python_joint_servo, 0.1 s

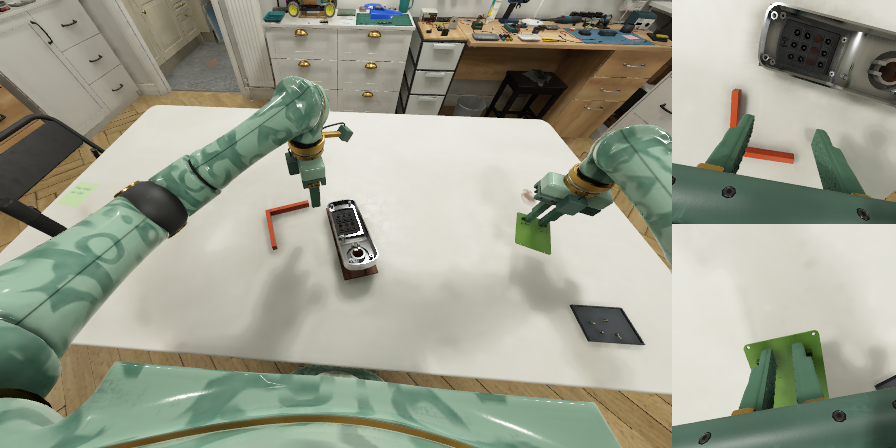R joints 50 54 -30 79 101 -122 -108, 520 -473 858, 2 -2 -100, -38 -93 1, 18. L joints 71 17 -57 88 114 -141 41, 526 87 909, 2 0 -100, -95 -32 -1, 60. Torso joints 287. Base. Camera 158 5 1311, 57 4 -82, 7 -100 0
right.servo_j([0.880, 0.934, -0.528, 1.377, 1.759, -2.124, -1.880])
right.gripper.move(0.018)
left.servo_j([1.232, 0.290, -0.999, 1.540, 1.988, -2.468, 0.721])
left.gripper.move(0.060)
torso.move(0.287)
base.move(0.000, 0.000, 0.000)

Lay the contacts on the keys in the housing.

right.servo_j([0.922, 0.883, -0.597, 1.480, 1.804, -2.191, -1.764])
right.gripper.move(0.026)
left.servo_j([1.285, 0.471, -1.039, 1.669, 2.122, -2.447, 0.740])
torso.move(0.286)
